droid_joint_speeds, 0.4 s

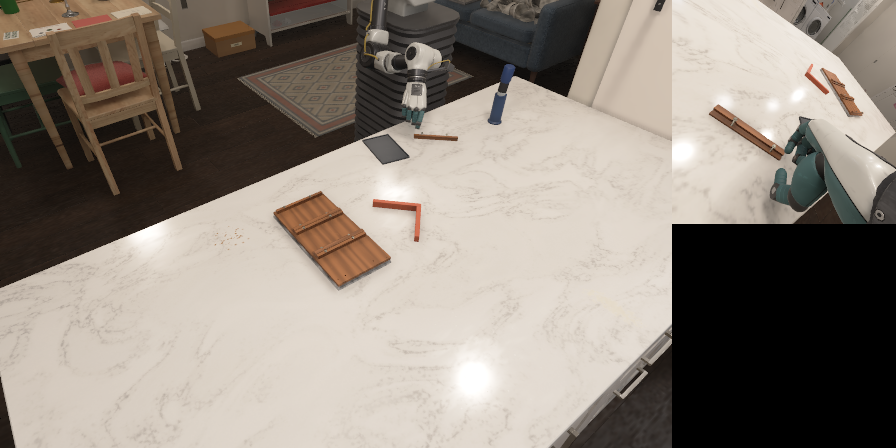R joints 21 22 96 -2 -84 41, 521 -424 30, 0 0 -100, 74 -68 0, 13, tips 18 27 107, 17 67 108, 7 43 74, -10 41 66, -22 39 60. Torso joints 276. Base. Camera 1497 -1433 832, -61 42 -67, 58 82 -1

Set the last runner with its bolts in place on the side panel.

[0.21, -0.16, -0.25, -0.14, 0.05, -0.08, 0.87, 0.000, 0.000, 0.000, 0.000, 0.000, 0.000, 0.000, 0.000, 0.000, 0.000, 0.000, 0.000, 0.000, 0.000, 0.000, 0.000, 0.000, 0.000, 0.000]
